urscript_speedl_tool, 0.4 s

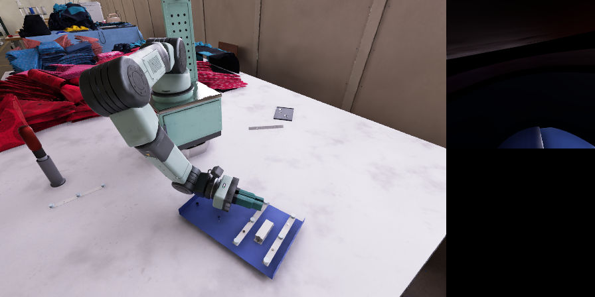R 87 495 422, 94 17 -30, 30 0 95, 6. Camera 553, -2 58 82, 100 3 0

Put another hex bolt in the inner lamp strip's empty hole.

speedl(in_tool([0.005, -0.002, 0.002, 0.00, 0.00, 0.00]), a=5)
rq_move(245)
